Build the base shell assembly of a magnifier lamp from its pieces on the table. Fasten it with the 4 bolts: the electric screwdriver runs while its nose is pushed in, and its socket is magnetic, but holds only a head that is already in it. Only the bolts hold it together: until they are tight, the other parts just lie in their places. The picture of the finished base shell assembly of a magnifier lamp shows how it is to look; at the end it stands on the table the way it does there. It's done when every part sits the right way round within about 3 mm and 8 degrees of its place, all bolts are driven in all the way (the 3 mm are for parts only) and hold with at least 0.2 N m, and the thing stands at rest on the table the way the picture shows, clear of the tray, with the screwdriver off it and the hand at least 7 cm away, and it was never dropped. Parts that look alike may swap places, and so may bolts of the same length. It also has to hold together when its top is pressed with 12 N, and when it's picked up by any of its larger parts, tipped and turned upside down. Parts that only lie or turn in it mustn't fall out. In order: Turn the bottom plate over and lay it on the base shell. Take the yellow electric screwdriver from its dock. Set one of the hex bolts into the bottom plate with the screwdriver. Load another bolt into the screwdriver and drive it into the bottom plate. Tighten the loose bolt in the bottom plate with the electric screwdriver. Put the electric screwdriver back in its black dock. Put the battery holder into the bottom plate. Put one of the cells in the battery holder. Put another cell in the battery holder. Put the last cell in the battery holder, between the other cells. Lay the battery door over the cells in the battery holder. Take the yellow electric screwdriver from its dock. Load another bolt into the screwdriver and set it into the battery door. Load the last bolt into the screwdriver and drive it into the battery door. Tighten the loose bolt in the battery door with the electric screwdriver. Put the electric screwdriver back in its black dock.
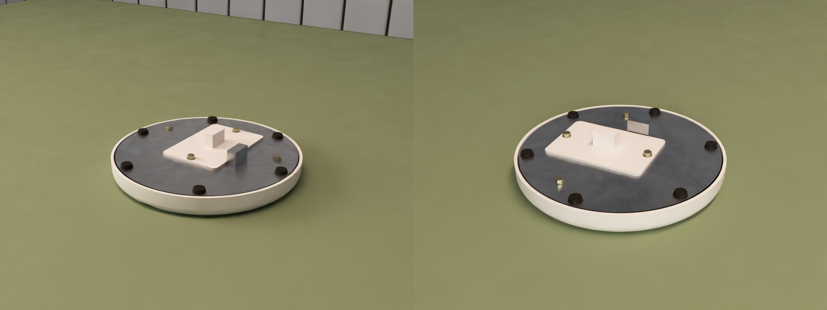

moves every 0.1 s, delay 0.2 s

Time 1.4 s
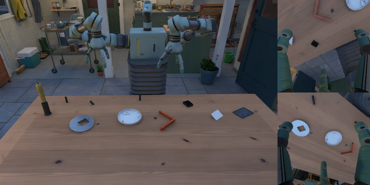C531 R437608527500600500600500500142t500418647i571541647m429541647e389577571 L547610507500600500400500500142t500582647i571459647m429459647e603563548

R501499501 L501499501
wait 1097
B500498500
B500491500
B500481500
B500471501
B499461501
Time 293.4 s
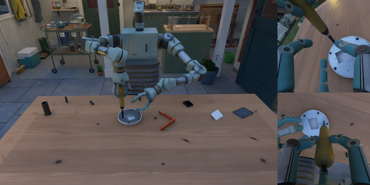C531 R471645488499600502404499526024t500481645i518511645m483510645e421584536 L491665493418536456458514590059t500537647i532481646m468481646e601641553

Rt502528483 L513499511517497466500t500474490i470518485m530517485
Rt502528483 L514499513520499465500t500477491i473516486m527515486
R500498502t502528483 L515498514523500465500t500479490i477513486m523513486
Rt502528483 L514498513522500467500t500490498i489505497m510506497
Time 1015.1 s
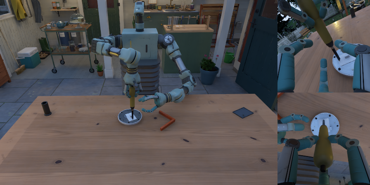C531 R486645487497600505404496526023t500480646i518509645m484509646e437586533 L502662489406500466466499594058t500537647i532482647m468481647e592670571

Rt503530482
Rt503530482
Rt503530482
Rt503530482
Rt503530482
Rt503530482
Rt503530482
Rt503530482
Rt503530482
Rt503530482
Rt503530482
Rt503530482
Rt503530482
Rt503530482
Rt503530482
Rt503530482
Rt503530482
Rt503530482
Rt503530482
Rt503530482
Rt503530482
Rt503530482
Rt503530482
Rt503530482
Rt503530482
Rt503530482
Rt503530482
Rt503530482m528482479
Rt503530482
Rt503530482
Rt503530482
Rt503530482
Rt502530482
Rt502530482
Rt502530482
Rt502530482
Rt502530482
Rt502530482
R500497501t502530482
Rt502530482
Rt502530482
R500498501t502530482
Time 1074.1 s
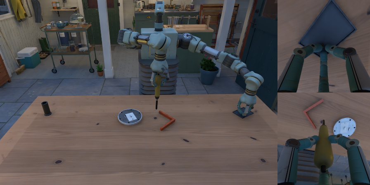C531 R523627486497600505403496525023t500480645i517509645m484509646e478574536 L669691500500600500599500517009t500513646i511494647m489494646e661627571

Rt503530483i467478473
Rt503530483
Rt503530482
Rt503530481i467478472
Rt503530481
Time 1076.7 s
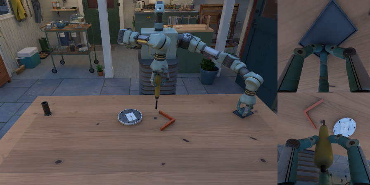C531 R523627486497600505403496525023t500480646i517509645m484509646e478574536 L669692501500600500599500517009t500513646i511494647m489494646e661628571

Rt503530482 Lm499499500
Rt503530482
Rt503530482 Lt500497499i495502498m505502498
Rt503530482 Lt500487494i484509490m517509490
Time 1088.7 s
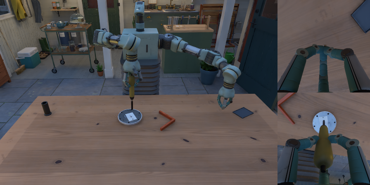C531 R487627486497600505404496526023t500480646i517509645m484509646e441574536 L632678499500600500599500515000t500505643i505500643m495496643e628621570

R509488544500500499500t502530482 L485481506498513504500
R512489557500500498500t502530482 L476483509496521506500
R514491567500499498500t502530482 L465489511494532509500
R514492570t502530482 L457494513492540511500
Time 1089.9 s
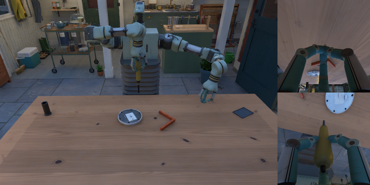C531 R496621527499600504403498525023t500480645i517509645m484509646e428569539 L600672508471595489563511423000t500505643i505500643m495496643e635622582

Rt502530482 L448502516474543508500
Rt502530482 L448502515472542507500
Rt502530482 L449502515471541506500
Rt502530482 L450502515469539506500
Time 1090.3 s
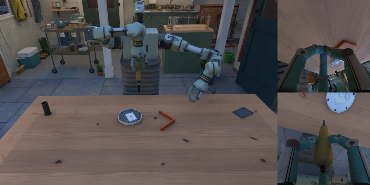C531 R496621528500600505403499525023t500480645i517509645m484509646e428570539 L583673512455588484517491402000t500505643i505500643m495496643e636625587

Rt502530482 L450502516468537505500
Rt502530482 L450502516466536505500
Rt502530482 L449501516464536504500
Rt502530482 L448502515463535504500
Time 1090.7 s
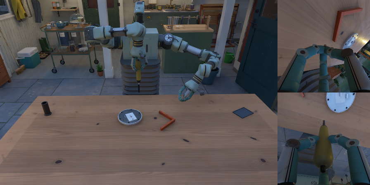C531 R496621527500600505403499525023t500480645i517509645m484509646e428570539 L566674516441578479474458413000t500505643i505500643m495496643e636630589

Rt502530482 L448503515461533503500
Rt502530482 L448503516460531503500
Rt502530482 L447503516459529502500
Rt502530482 L447503516458527502500
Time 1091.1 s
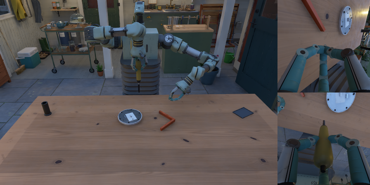C531 R496621528500600505403499525023t500480645i517509645m484509646e428570539 L548674521429566476449427454000t500505643i505500643m495496643e634636590

Rt502530482 L447504515457525501500
Rt502530482 L448504515456523501500
Rt502530482 L448503515456521500500
Rt502530482 L449502514458519500500
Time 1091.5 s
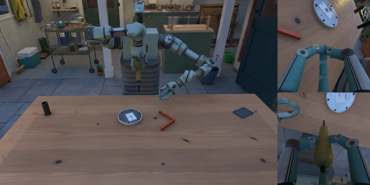C531 R496621528500600505403499525023t500480645i517509645m484509646e428570539 L531676526419551472444418511000t500505643i505500643m495496643e630646590

Rt502530482 L451500509464515500500
Rt502530482 L454500503473511500500
Rt502530482 L460500498483506500500
Rt502530482 L466499495
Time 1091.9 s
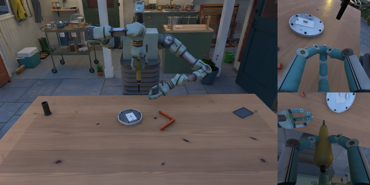C531 R496621528500600505403499525023t500480645i517509645m484509646e428570539 L513676530412537470452435559000t500505643i505500643m495496643e622656588

Rt502530482 L475499495497501500500
Rt502530482 L483498496
Rt502530482 L491499498
Rt502530482
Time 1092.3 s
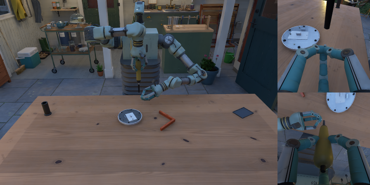C531 R496621527500600505403499525023t500480645i517509645m484509646e428570539 L501676529410532470456445571000t500505643i505500643m495496643e613663584

Rt502530482
Rt502530482 L499498501
Rt502530482
Rt502530482
Rt502530482
Rt502530482
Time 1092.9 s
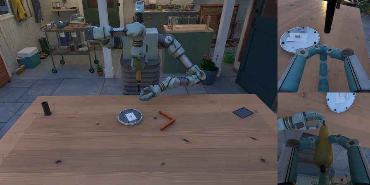C531 R496621528500600505403499525023t500480645i517509645m484509646e428570539 L499676528410532470456445571000t500505643i505500643m495496643e611664582

Rt502530482
Rt502530482
Rt502530482
Rt502530482
Rt502530482
Rt502530482
Rt502530482
Rt502530482
Rt502530482
Rt502530482
Rt502530482
Rt502530482
Rt502530482
Rt502530482
Rt502530482
Rt502530482
Rt502530482
Rt502530482
Rt502530482
Rt502530482
Rt502530482
Rt502530482
Rt502530482
Rt502530482
Rt502530482
Rt502530482
Rt502530482
Rt502530482
Rt502530482
Rt502530482
Rt502530482
Rt502530482
Rt502530482
Rt502530482
Rt502530482
Rt502530482
Rt502530482
Rt502530482
Rt502530482
Rt502530482
Rt502530482
Rt502530482
R499499501t502530482
R499502502t502530482
R499506502t502530482
R499509502t502530482e499512495
R499511501t502530482
R499512502t502530482
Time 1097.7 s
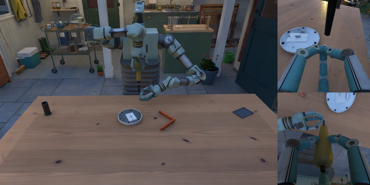C531 R496623528500600505403499525023t500480645i517509645m484509646e428570539 L499676528410532470456445571000t500505643i505500643m495496643e611664582

R499512503t502530482
R499511503t502530482
R499509502t502530482
Rt502530482
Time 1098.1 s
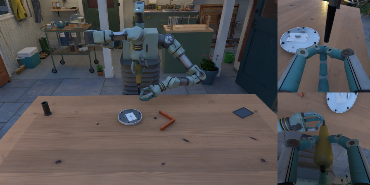C531 R496627528500600505403499525023t500480645i517509645m484509646e427574537 L499676528410532470456445571000t500505643i505500643m495496643e611664582

Rt502530482
Rt502530482
Rt502530482
Rt502530482
Rt502530482
Rt502530482
Rt502530482
Rt502530482
Rt502530482
Rt502530482
Rt502530482
Rt502530482
Rt502530482
Rt502530482
Rt502530482
Rt502530482
Rt502530482
R499499501t502530482
Rt502530482
Rt502530482
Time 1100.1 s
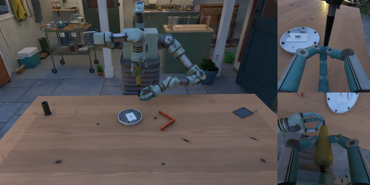C531 R496629528500600505403499525023t500480645i517509645m484509646e427576537 L499676528410532470456445571000t500505643i505500643m495496643e611664582

Rt502530482
Rt502530482
Rt502530482
Rt502530482
Rt502530482
Rt502530482
Rt502530482
Rt502530482
Rt502530482
Rt502530482
Rt502530482
Rt502530482
Rt502530482
Rt502530482
Rt502530482
Rt502530482
R500497501t502530482
Rt502530482
Rt502530482
Rt502530482
Rt502530482
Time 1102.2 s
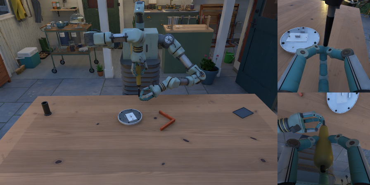C531 R496630528500600505403499525023t500480645i517509645m484509646e427576537 L499676528410532470456445571000t500505643i505500643m495496643e611664582

Rt502530482
Rt502530482
Rt502530482
Rt502530482
Rt502530482
Rt502530482
Rt502530482
Rt502530482
Rt502530482
Rt502530482
Rt502530482
Rt502530482
Rt502530482
R499499502t502530482
R499501502t502530482
Rt502530482
R499500502499502500500t502530482
R499499502499513500500t502530482
R499498501500526500500t502530482
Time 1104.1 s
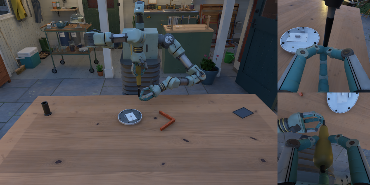C531 R496630528500600505403499525023t500480645i517509645m484509646e427577536 L499677528410533470456445571000t500505643i505500643m495496643e611664582

R499498501500538500500t502530482
R499498501500544500500t502530482
R499499502500546500500t502530482
R499498502500547500500t502530482
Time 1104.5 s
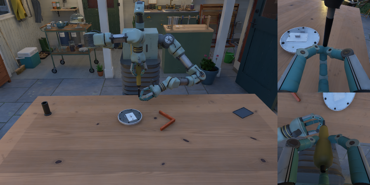C531 R496630528501600504412499547023t500480645i517509645m484509646e427578536 L499676528410532470456445571000t500505643i505500643m495496643e611664582

R499498502500547500500t502530482
R499498502500544500500t502530482
R499498502500531500500t502530482
R499498501500514500500t502530482
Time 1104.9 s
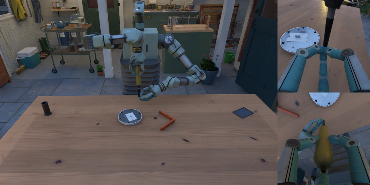C531 R496630528503600504442499582023t500480645i517509645m484509646e426581535 L499676528410532470456445571000t500505643i505500643m495496643e611664582

R499498501500491500500t502530482m528483480
R499498501500472500500t502530482
R499498501500459500500t502530482
R500499501500454500500t502530481e503495501
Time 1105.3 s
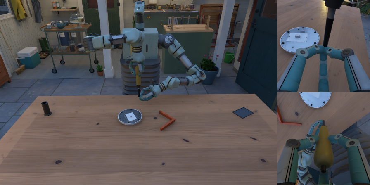C531 R496630528504600503470499595023t500480645i517509645m484509646e425582535 L499676528410532470456445571000t500505643i505500643m495496643e611664582

R499499501500453500500t502530481
R499499501500454500500t502530481
R499498501500455500500t502530482
R499497501500459500500t502530482i467478473
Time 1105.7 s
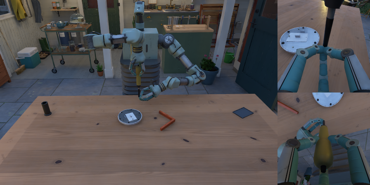C531 R496631528502600504428499570022t500480645i517509645m484509646e426580536 L499677528410533470456445571000t500505643i505500643m495496643e611664582

R499497502500471500500t502530482
R499496502t502530482
R499495502t502530482
R499495501t502530482
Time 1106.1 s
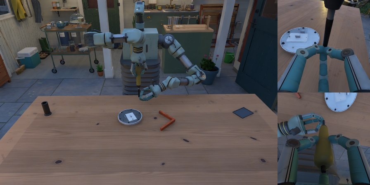C531 R496630528500600505404498529023t500480645i517509645m484510646e427577537 L499676528410532470456445571000t500505643i505500643m495496643e611664582

R499495501t502530482
Rt502530482
Rt502530482
Rt502530482
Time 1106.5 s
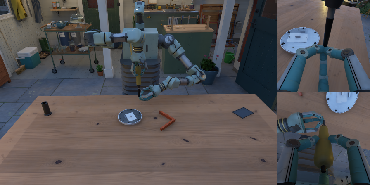C531 R496630528500600504403499525023t500480645i517509645m484510646e427576537 L499676528410532470456445571000t500505643i505500643m496496643e612664582

Rt502530482
Rt502530482
Rt502530482
Rt502530482
Rt502530482
Rt502530482
Rt502530482
Rt502530482
Rt502530482
Rt503530482
Rt503530482
Rt503530482
Rt503530482
Rt503530482
Rt503530482
Rt503530482
Rt503530482
Rt503530482
Rt503530482
Rt503530482
Rt503530482
Rt503530482
Rt503530482
Rt503530482 Lt500479484
Rt503530482 Lt500487490i479509483m520513482
Rt503530482 Lt500503499i498498497m502502496
Rt503530482 Lt500515503i512490503m488494502
Rt503530482 Lt500515504i513489504m486493503
Rt503530482 Lm488494504
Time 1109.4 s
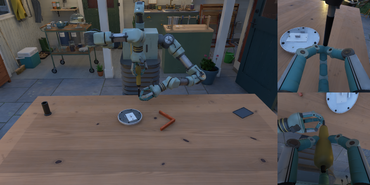C531 R496630528500600504403499525022t500480645i517509645m484509646e427576537 L499676528410532470456445571000t500507643i506500643m495496643e612664582

Rt503530482
Rt503530482
Rt503530482
R500497501t503530482 L502499502
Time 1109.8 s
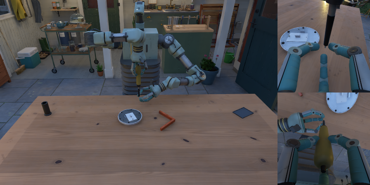C531 R496630528500600505403499526022t500480645i517509645m484509646e427576537 L499676528410532470456445571026t500521647i518490646m482490646e612664582

Rt503530482 L506498503
R498496499t503530482 L512498504498500500500
R496496495t503530482 L515496503496501501500t500502500i502499500m498498500
R490499487t503530482 L512494497492501501500
R484503477t503530482 L505491490488502502500t500504500i504498500m497498500
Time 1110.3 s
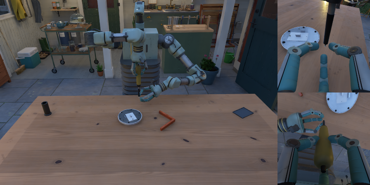C531 R496629528500600505403499525022t500480645i517509645m484509646e427576537 L501676528410532470456445571027t500522647i518489646m481490647e613663583

R477507468t503530482 L496487482483503503500t500504500i504498500m496498500
R472510462499500499500t503530482 L489484476479504503500
R470511460t503530482 L485482472477504503500t500505500i505497500m495498500
R470512461t503530482 L484480471476503503500m497498500
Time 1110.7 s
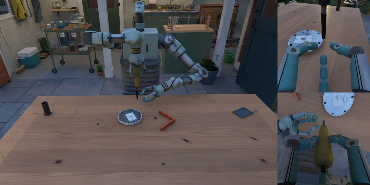C531 R493630523500600505403498525022t500480645i517509645m484509646e425576537 L504675526409528468458451577033t500525647i521488646m479488647e616660583

R473513465t503530482 L485480471477502504500t500506500i505497500m495497500
R478514471t503530482 L486480471477502504500t500503500m497498500
R485515481t503530482 L488482473478501503500t500506500i506497500m494497500
R492516490t503530482 L489483476479500503500
